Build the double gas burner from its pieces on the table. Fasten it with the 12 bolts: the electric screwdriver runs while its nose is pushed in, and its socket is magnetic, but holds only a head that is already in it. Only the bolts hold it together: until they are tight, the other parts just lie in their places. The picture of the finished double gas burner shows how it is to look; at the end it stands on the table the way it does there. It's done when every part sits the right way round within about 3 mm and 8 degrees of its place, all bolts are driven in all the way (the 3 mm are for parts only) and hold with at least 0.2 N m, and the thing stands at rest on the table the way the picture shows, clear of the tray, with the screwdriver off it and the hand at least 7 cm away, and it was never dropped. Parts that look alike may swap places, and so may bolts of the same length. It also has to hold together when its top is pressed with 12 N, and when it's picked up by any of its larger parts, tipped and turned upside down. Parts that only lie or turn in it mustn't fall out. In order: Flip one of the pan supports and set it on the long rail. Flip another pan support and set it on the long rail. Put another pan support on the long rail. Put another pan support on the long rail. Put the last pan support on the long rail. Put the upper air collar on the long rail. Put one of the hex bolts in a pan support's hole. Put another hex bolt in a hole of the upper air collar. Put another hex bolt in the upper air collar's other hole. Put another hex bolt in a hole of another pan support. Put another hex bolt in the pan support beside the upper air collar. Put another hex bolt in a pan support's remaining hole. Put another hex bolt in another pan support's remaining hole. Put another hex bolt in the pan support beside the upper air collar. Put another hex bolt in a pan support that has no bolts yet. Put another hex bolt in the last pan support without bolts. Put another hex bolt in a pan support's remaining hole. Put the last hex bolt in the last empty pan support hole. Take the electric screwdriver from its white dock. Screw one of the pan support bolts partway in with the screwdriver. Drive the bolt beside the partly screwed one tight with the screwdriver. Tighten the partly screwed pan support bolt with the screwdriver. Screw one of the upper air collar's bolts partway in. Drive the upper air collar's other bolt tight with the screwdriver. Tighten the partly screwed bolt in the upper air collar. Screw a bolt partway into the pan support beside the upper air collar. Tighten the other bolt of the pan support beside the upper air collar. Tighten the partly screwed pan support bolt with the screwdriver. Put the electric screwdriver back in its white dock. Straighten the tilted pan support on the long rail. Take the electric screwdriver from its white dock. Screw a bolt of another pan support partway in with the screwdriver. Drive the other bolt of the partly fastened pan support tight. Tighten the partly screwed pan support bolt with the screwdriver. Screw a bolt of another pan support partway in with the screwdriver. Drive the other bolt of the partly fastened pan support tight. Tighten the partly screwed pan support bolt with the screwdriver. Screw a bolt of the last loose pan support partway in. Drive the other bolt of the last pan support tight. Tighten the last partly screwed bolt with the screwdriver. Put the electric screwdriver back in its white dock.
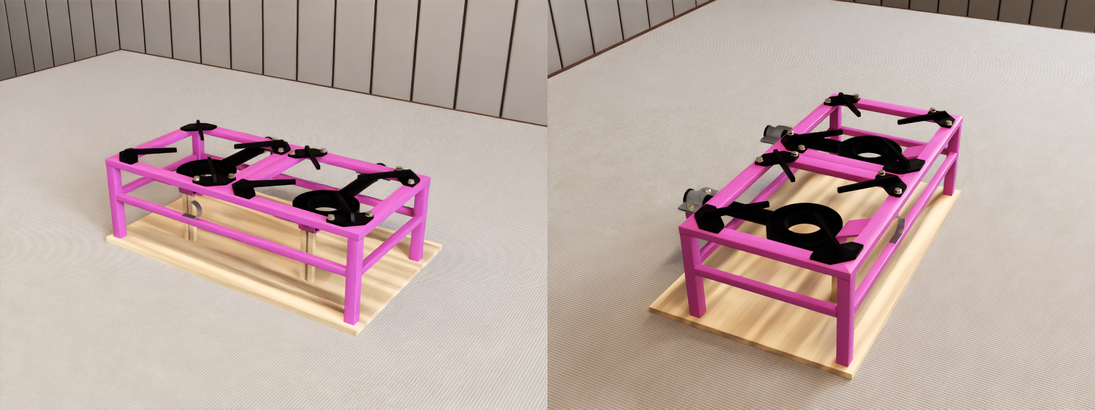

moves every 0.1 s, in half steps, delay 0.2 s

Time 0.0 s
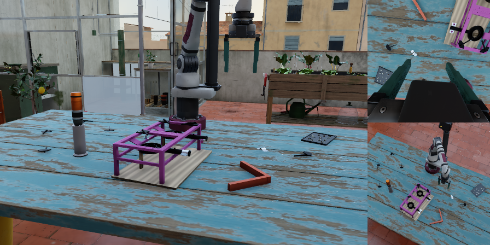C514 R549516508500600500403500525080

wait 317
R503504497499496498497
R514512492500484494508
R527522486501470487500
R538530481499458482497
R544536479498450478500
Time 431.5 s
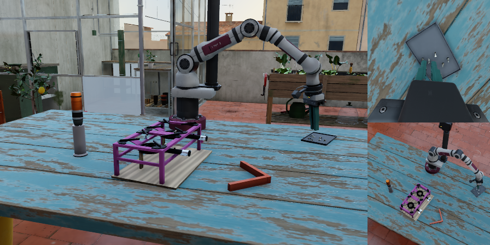C514 R635577556517599504525500403010

hold
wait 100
R498506499500496500500
R493516496501494502500
R490518495501494502500
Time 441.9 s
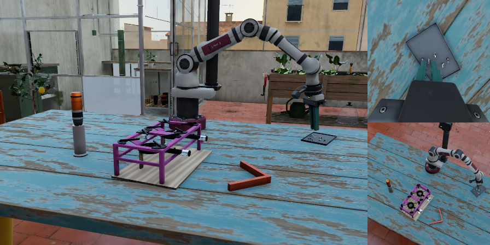C514 R636577556517598504525499403010

R490516495501492502500
R491516496
R496518499
R498514501500498500500
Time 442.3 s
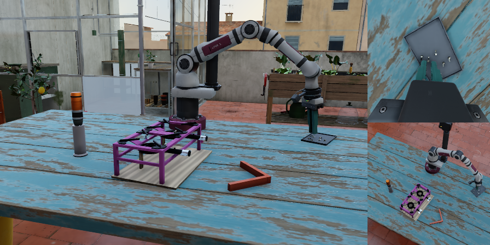C514 R634581554516599505530500405010

hold
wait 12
R500498500
R502498499
hold
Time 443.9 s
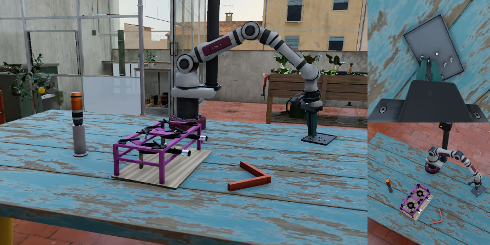C514 R633583555515599505531500405010

hold
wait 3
R500506500
R500516500500500500490
R500514500
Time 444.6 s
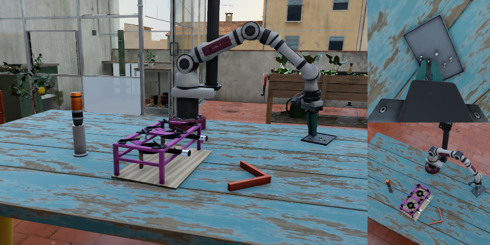C514 R633582554515599505531500405010

R500506500
hold
hold
hold
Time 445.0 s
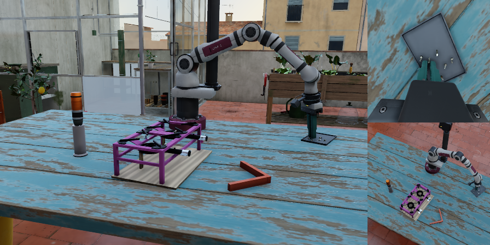C514 R633585554515599506531500405006

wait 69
R498498501500502500500
R493478498502506501500
R488458493507512502500
R469462480516526504500
R453474466524542505500
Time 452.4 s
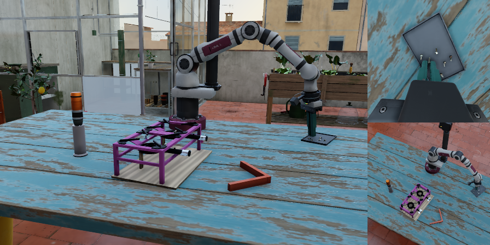C514 R632581554515599506528502404006

R445484462529550506500
R443488462529552506500
R444488464529552506500
R442488465528552504500
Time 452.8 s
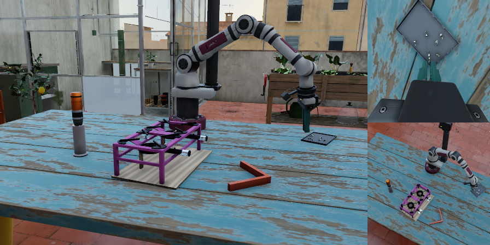C514 R622576547517597519497520402006

R441488463528552502500
R443488462528552502500
R445482460528552502500
R444480458527554501500
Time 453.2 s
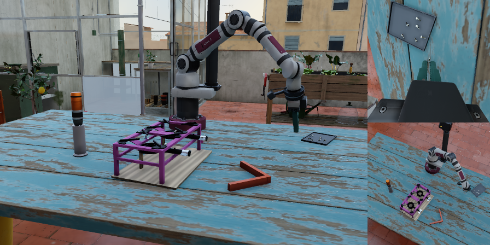C514 R610573539525592531459539417006

R442480458525554499500
R440482459525552499500
R440482457524552497500
R442482456524554497500
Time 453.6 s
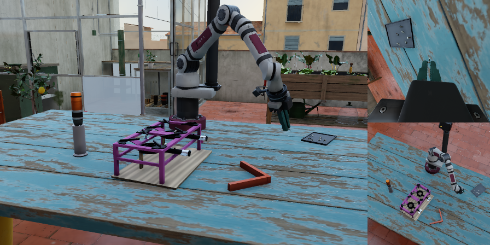C514 R597569530540584535432554450006

R442480456524554495500
R441476454525552493500
R442478456525552493500
R442480458525552493500
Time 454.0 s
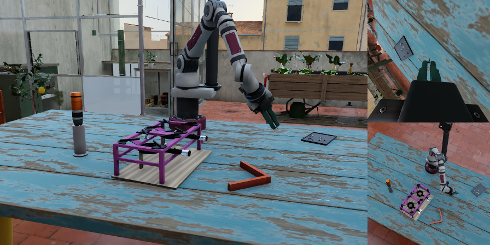C514 R585565521555577531422561486006

R442480456524552491500
R441478454524552489500
R437480456524552489500
R432482457522552490500
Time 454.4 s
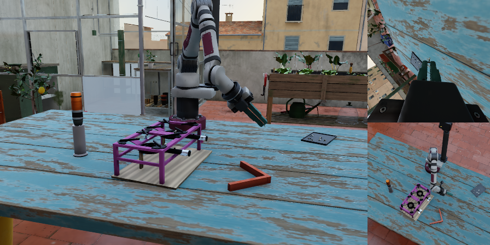C514 R570559510573566517432565534006

R428486458521554488500
R426490461521554488500
R427492463521552488500
R426492465523552487500
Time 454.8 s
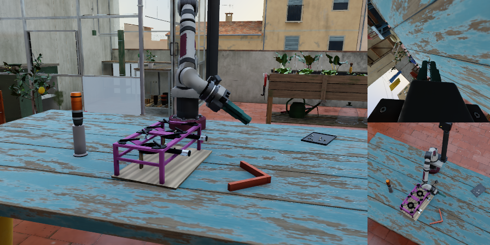C514 R555556501582557496460562568006

R426494465523552485500
R427494463521554486500
R426494461520554484500
R424494461520554482500
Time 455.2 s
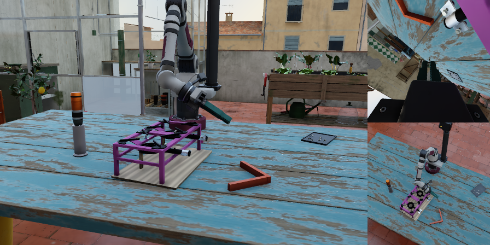C514 R538554493582550472498551586006

R425494463520552482500
R426492465519552480500
R424492466517552479500
R422494466514552477500
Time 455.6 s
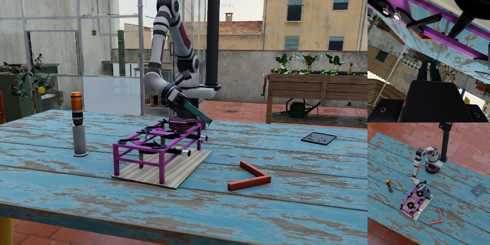C514 R521552485573545448539535585006

R418496469514550475500
R422500475512548476500
R438508480507538481500
R458514485505526488500
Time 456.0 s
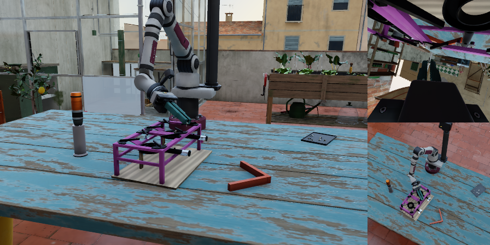C514 R504551479557540428573515567006

R479510492503514495500
hold
hold
hold
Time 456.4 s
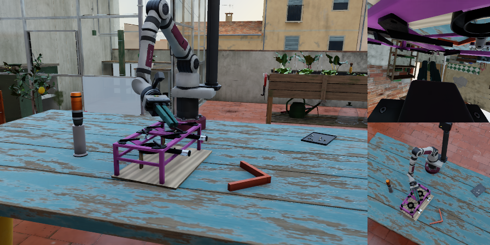C514 R496553476548538421584507554006

hold
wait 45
R504502491
R510502478
R513502473
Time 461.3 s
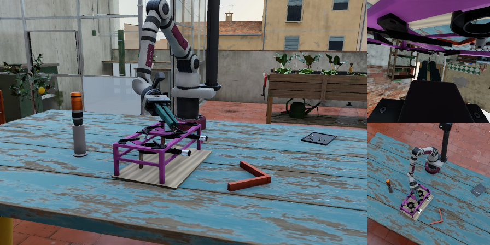C514 R496553476548538421584507554006

R511500480
R508502485
R507506488
R506510492
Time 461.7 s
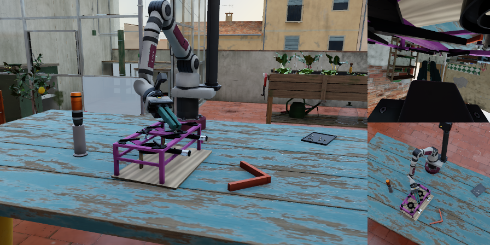C514 R498553471548538421584507554006

R505512496
R501510498
hold
R500502500
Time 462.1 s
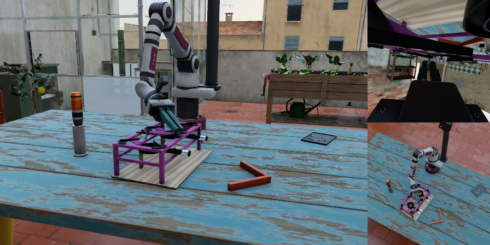C514 R500556470548538421584507554006

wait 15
R500502500
R500508500
hold
R500502500
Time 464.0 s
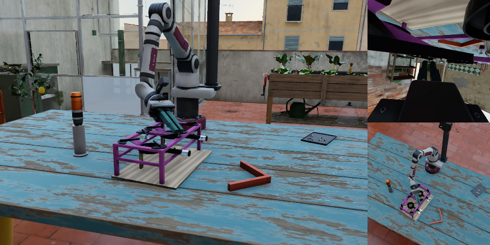C514 R499556469548538421584507554006

hold
hold
hold
hold
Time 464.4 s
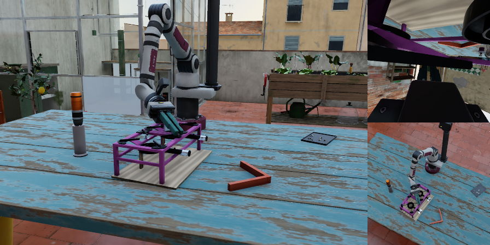C514 R499557469548538421584507554006

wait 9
R500502500
R500504500
hold
hold
hold
hold
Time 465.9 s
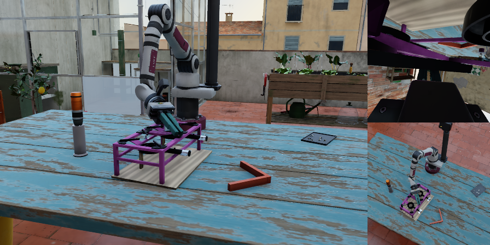C514 R499558469548538421584507554006

R500500500500500500514
R500500500500500500505
hold
hold
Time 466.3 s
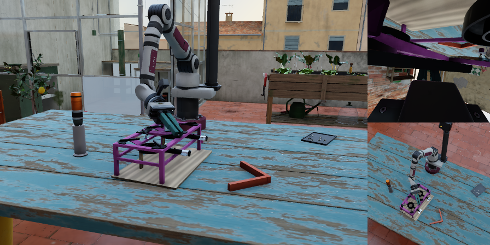C514 R499558469548538421584507554007

hold
hold
hold
hold
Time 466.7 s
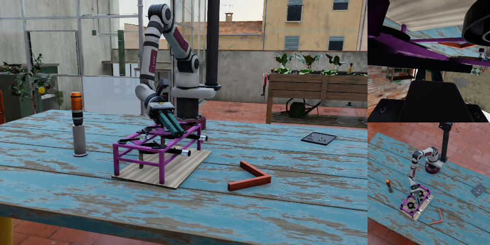C514 R499558469548538421584507554011

hold
hold
hold
hold
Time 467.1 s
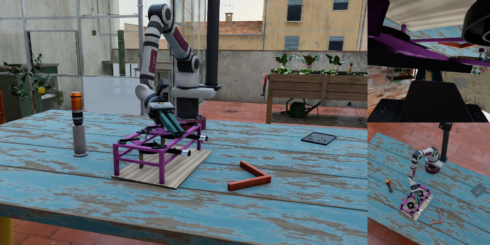C514 R499558469548538421584507554011

hold
hold
hold
hold
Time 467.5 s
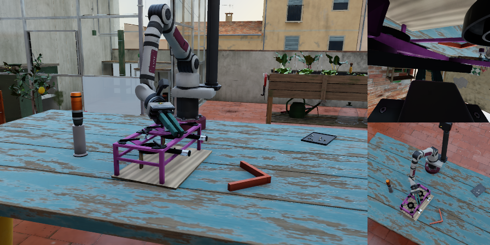C514 R499558469548538421584507554011

hold
hold
hold
hold
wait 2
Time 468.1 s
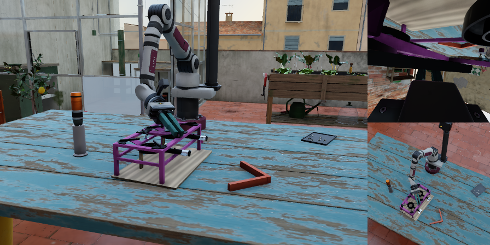C514 R499558469548538421584507554011

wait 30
R502498499
R505480503500496500500
R514460504499490504503
R543464513494476514500
R575480522488460524500
R586496532485450527500
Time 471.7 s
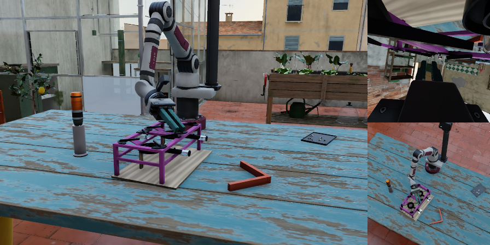C514 R501553470550538422582508557011

R586506538482448526500
R584510540482448526500
R585510542482446524500
R585508542479446523500
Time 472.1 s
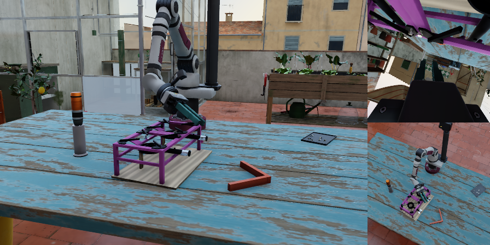C514 R518551476565542437556529578014

R583508543479446521500
R581510543479444521500
R579510544478446519500
R579508544478446517500
